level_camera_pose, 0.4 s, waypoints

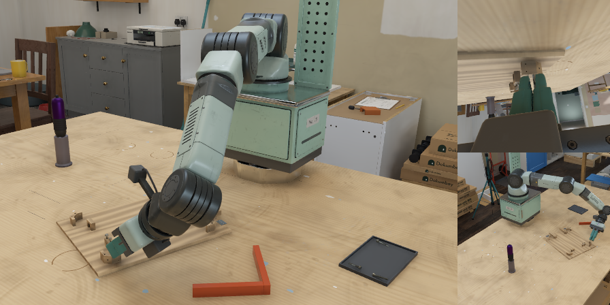R -191 439 736, -63 65 43, -55 2 -83, 6. Camera 485, 1 33 95, 100 -2 0
R452610434437565543445502417006

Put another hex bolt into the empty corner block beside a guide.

R452611434437565543445502417000
